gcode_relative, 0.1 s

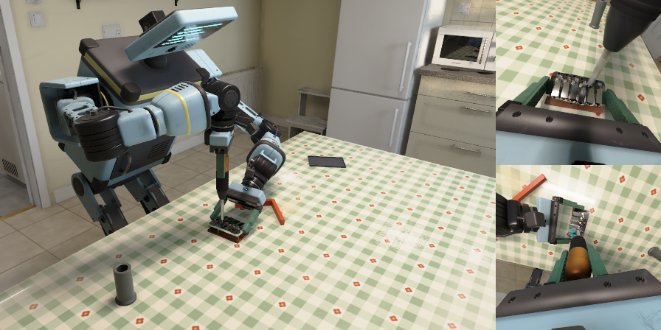R 481 -96 961, 0 0 -100, 50 -87 0, 34. L 498 -81 793, 5 -86 -51, -100 -5 0, 104. Base. Camera 1109 -866 1429, -52 74 -41, 81 59 3

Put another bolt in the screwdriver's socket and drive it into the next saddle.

T1 G91 G1 X-0.5 Y0.1 Z-1.0 A0.0 B0.0 C0.0 S0.0
T2 G91 G1 X0.0 Y0.0 Z0.0 A0.0 B0.0 C0.0 S98.7
